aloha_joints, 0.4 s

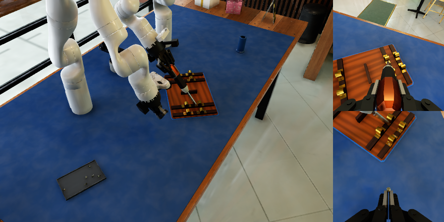R joints -14 27 -11 121 -29 33 105, 434 -262 869, 8 33 -94, 97 -24 0, 2. L joints 97 37 35 104 28 41 70, 373 -67 927, 61 12 -78, 31 -95 10, 30. Camera 875 -878 1617, -40 60 -70, 84 55 0
[1.696, 0.643, 0.611, 1.811, 0.490, 0.710, 1.220, 0.35, -0.245, 0.464, -0.187, 2.120, -0.505, 0.570, 1.840, 0.02]

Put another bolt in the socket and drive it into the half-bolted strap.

[1.712, 0.627, 0.610, 1.801, 0.492, 0.741, 1.216, 0.00, -0.244, 0.462, -0.187, 2.122, -0.505, 0.568, 1.840, 0.00]
